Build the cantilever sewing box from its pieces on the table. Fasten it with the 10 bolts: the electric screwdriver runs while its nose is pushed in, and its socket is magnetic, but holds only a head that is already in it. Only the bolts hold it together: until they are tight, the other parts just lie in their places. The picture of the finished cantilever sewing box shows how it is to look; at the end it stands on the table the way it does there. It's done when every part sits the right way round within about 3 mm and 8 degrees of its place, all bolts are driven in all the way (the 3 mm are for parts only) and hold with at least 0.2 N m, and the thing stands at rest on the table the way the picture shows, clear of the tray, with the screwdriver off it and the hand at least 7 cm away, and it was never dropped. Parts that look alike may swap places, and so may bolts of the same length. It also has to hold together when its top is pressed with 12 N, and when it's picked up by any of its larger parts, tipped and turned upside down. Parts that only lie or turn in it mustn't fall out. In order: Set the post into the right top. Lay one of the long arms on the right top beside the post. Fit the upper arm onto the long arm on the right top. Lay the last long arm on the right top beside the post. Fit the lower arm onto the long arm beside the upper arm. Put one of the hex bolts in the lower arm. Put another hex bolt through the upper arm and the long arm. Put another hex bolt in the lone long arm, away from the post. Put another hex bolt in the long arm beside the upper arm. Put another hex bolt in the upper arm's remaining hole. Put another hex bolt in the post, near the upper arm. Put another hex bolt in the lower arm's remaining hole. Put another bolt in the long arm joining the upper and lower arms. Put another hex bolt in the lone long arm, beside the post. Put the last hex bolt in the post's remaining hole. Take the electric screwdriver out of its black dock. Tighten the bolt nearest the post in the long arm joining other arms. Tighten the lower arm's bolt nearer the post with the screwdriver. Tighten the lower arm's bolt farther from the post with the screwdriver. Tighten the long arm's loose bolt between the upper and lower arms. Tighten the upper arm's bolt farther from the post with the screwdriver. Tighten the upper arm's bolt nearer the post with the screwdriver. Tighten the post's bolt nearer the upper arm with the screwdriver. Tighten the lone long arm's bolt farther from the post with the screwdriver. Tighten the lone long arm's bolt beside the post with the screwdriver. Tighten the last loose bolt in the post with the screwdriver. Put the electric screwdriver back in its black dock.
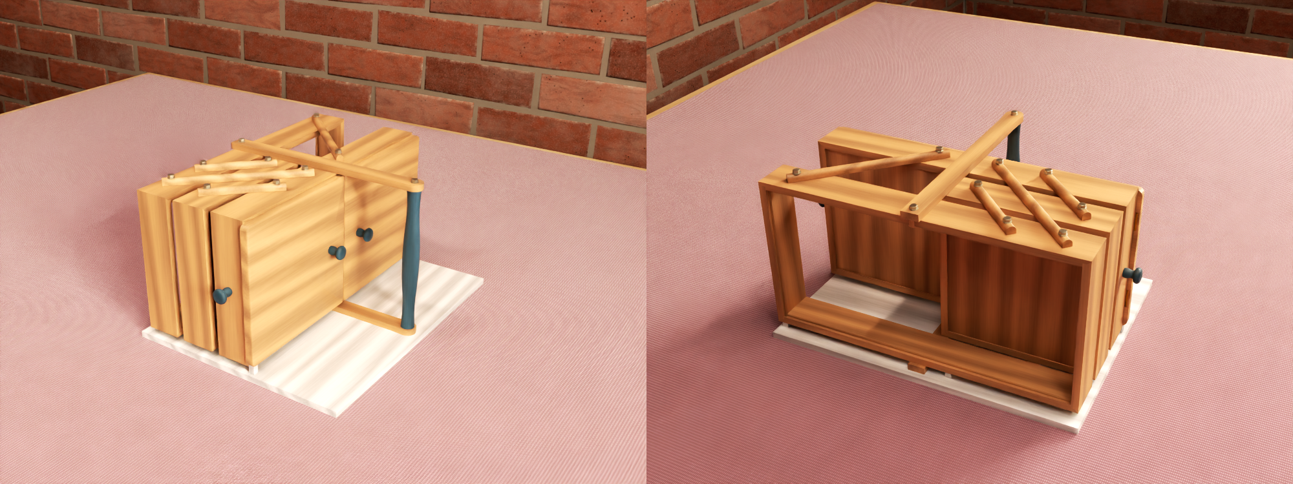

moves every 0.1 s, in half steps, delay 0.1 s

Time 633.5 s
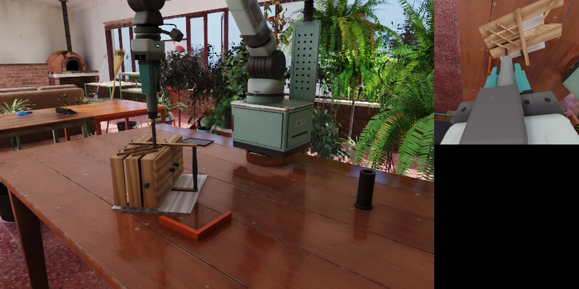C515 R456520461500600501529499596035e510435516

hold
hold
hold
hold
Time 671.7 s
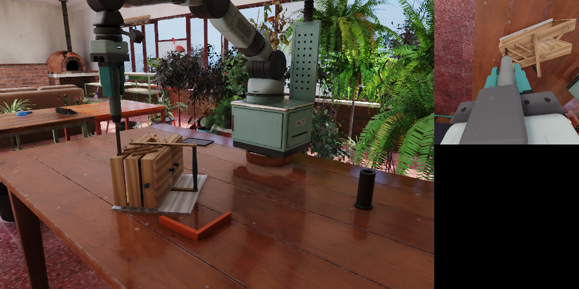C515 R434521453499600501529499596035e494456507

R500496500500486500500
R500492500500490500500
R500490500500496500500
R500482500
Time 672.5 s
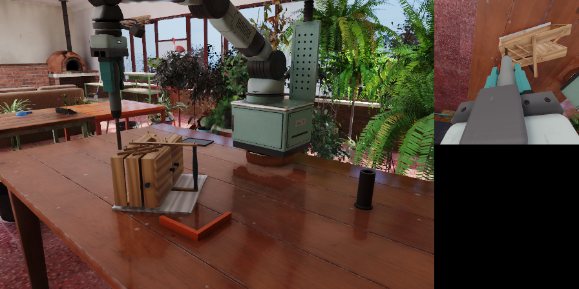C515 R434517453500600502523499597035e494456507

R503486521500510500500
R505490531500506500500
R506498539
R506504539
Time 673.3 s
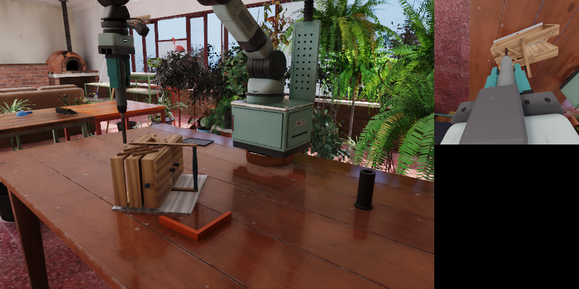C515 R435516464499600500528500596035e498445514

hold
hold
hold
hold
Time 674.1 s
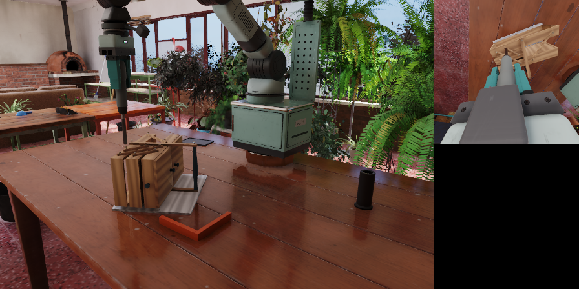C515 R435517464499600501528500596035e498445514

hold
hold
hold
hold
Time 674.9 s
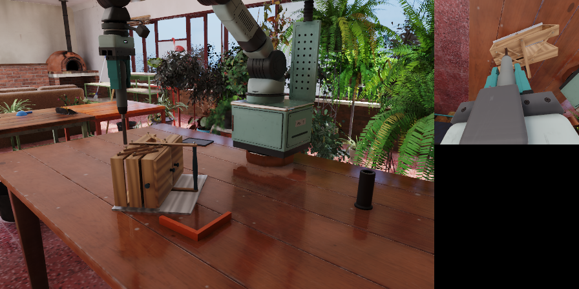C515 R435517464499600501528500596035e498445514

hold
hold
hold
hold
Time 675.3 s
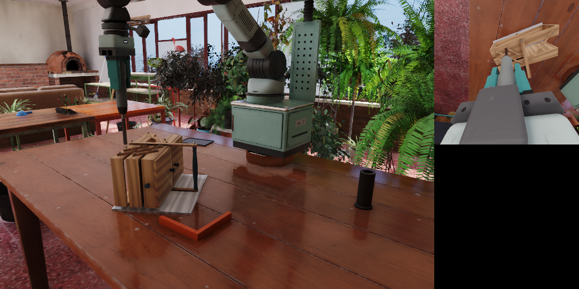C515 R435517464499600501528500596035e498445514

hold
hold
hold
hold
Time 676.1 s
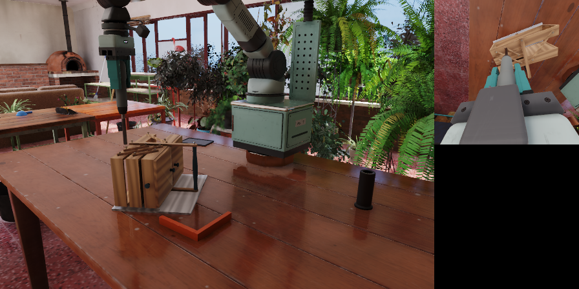C515 R435517464499600501528500596035e498445514

R503500496
R503500494
R503498496
hold
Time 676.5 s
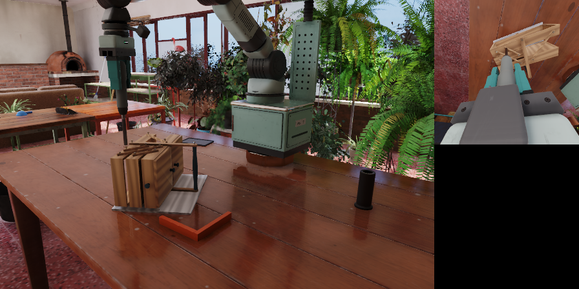C515 R435517464499600501528500596035e498445514

hold
hold
hold
hold
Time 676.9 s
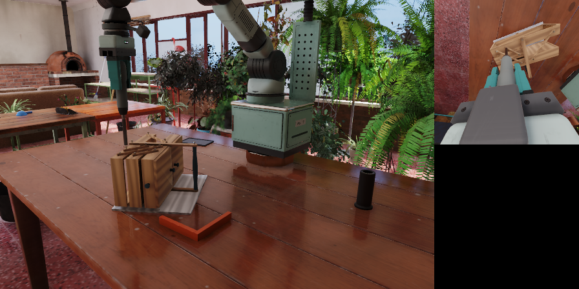C515 R435517464499600501528500596035e498445514

hold
hold
hold
hold
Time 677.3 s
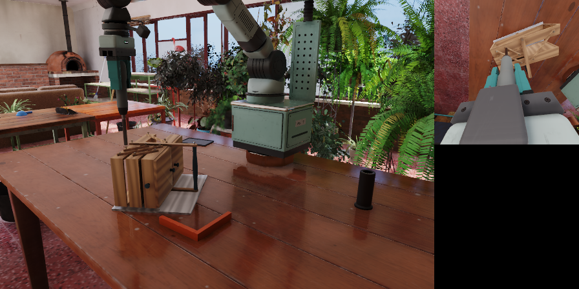C515 R435517464499600501528500596035e498445514

hold
hold
hold
hold
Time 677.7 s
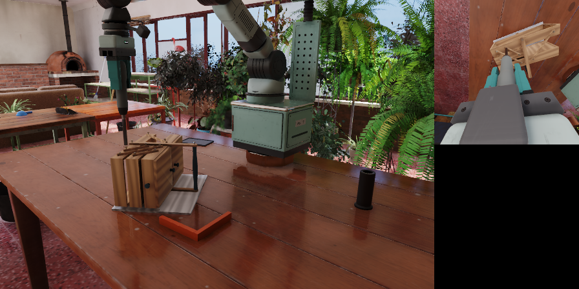C515 R435517464499600501528500596035e498445514

hold
hold
hold
hold
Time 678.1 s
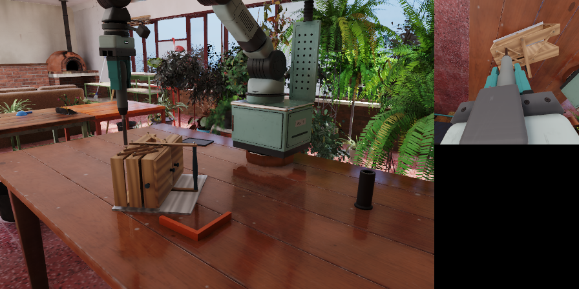C515 R435517464499600501528500596035e498445514

hold
hold
hold
hold
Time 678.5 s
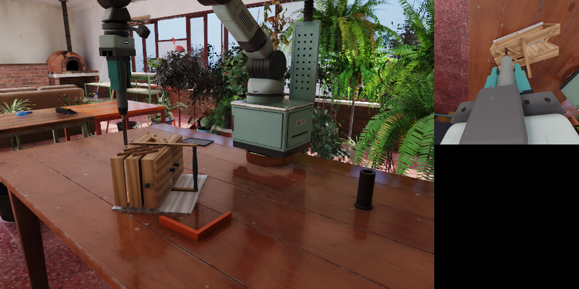C515 R435517464499600501528500596035e498445514

hold
R500500500
R500504500
R500506500
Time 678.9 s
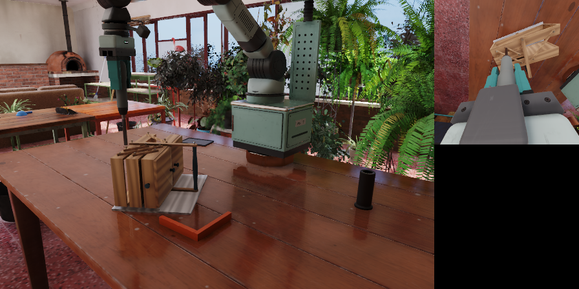C515 R435517464499600501528500596035e498445514

R500504500500504500500
R500500500500518500500
R500500500500532500500
R500502500500540500500
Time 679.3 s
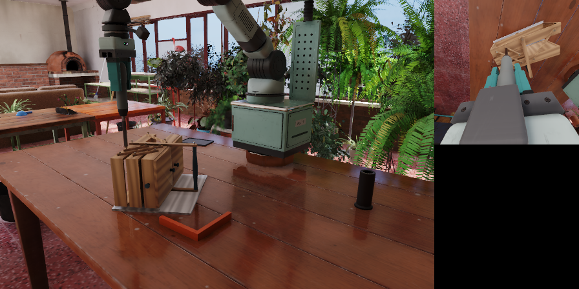C515 R435518464499600501533500594035e498446513

R500502500500542500500
R500502500500540500500
R500500500500542500500
R500500500500542500500
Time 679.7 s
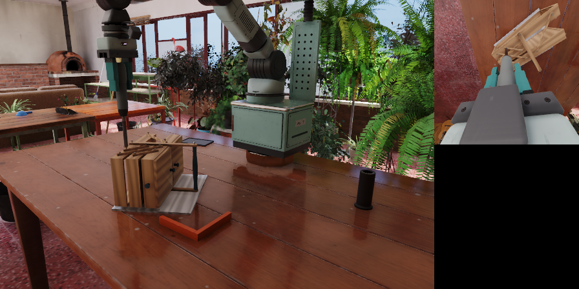C515 R435519464500600501558500581035e499446512

R498500500500538500500
R498500500500522500500
R500500500500508500500
hold
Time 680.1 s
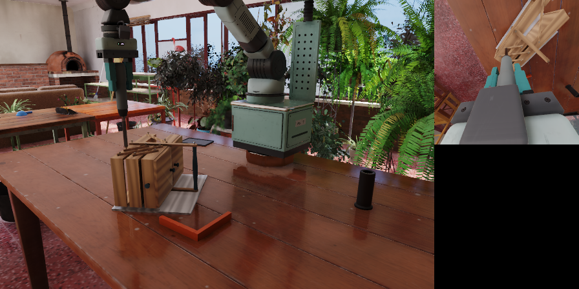C515 R435519464500600501576499564035e499447511

hold
hold
R500498500
hold
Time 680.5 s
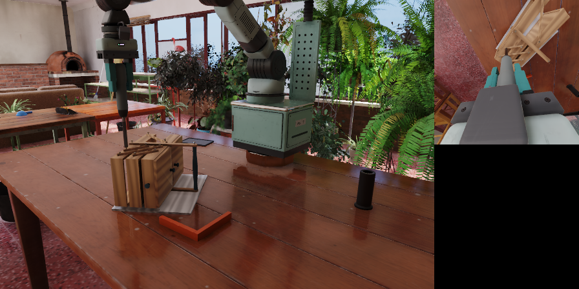C515 R435519464500600501577500564035e500446511

R500500502
hold
R500502502
hold
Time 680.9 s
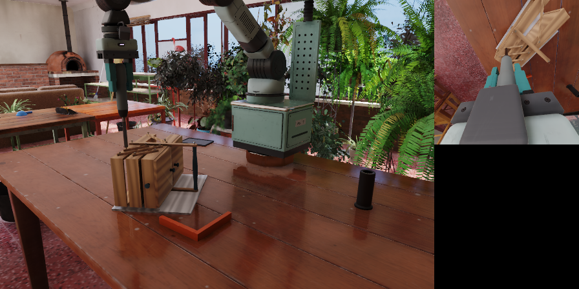C515 R435519464500600500577500564035e500446511

R500504500
R500506500
R500508500
hold
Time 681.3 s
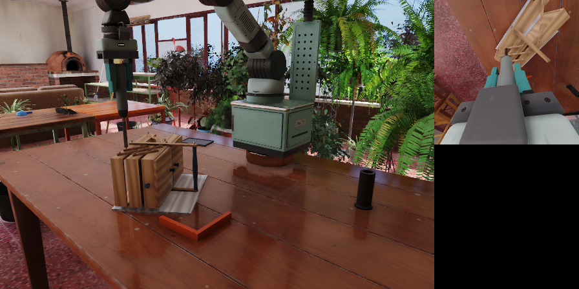C515 R435519464500600500577500564035e500446511

hold
R500508500
hold
hold
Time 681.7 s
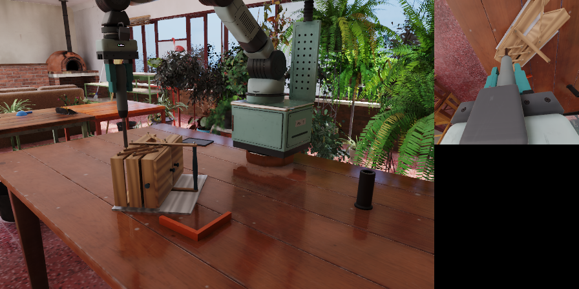C515 R435519464500600500577500564035e499447511

R500508500
hold
hold
R500508500
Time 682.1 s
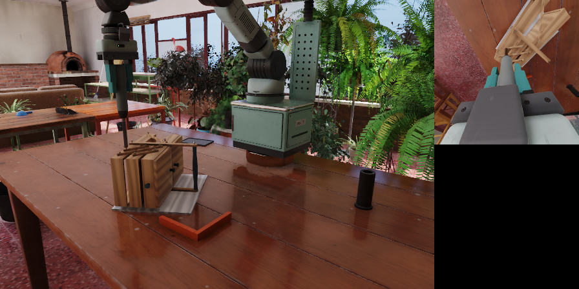C515 R435520464500600500577500564035e499447511

hold
hold
hold
hold
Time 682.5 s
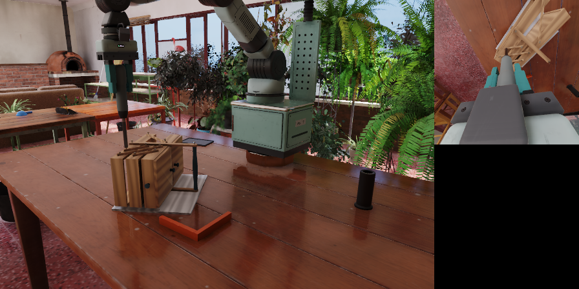C515 R435520464500600500577500564035e499447511

hold
hold
hold
hold
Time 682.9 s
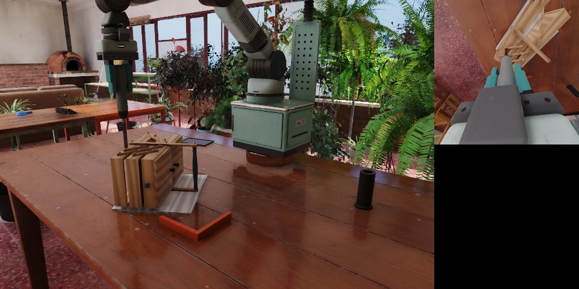C515 R435520464500600500577500564035e499447511

hold
R500506502
hold
hold
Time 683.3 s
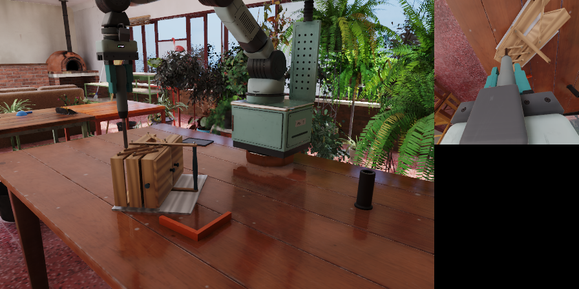C515 R435520464500600500577500564035e499447511

hold
hold
R500508502
hold
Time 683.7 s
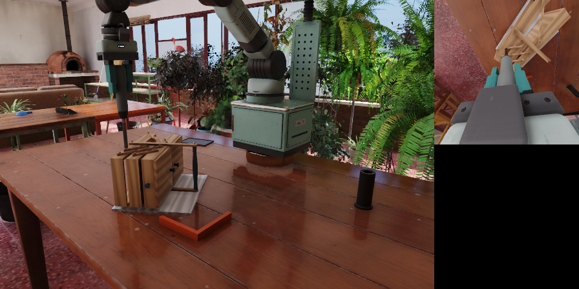C515 R435520464500600500577500564035e499447511

hold
hold
hold
hold
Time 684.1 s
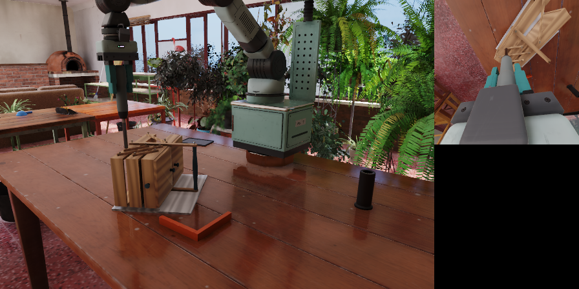C515 R435520464500600500577500564035e499447511

hold
hold
hold
R500508500
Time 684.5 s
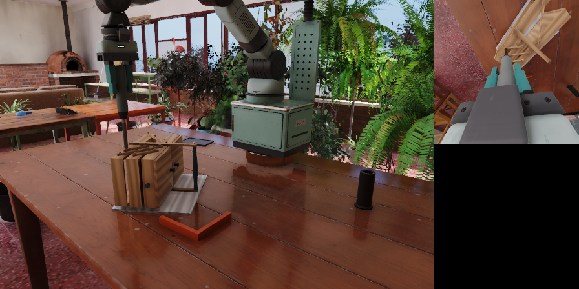C515 R435520464500600500577500564035e499447511

hold
hold
hold
hold
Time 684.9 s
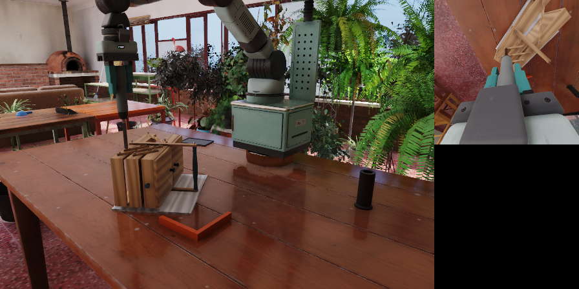C515 R435520464500600500577500564035e499447511

hold
hold
hold
R500508502
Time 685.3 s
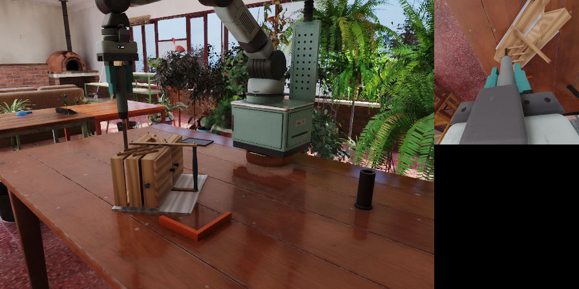C515 R435521464500600500577500564035e499447511

hold
hold
hold
hold
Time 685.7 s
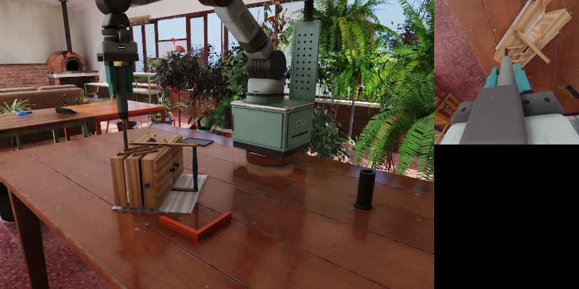C515 R435521464500600500576500565035e499447511

hold
hold
hold
hold
